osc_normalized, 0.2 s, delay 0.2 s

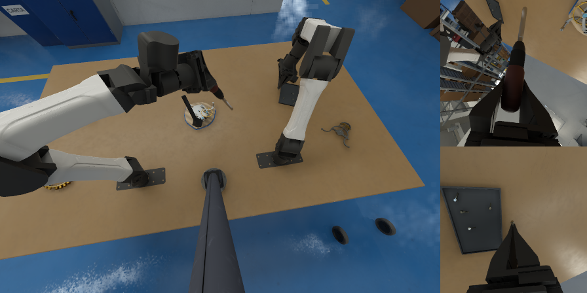R 422 -399 43, -2 21 -98, 18 96 21, 1. L 275 -33 256, 64 -66 -39, 50 75 -44, 34. Camera -103 -9 621, 38 -6 -92, -15 -99 0

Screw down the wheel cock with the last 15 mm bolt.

[-0.104, 0.295, 0.030, 0.154, 0.133, -0.257, 1.00, 0.000, 0.000, 0.000, 0.000, 0.000, 0.000, 0.35]
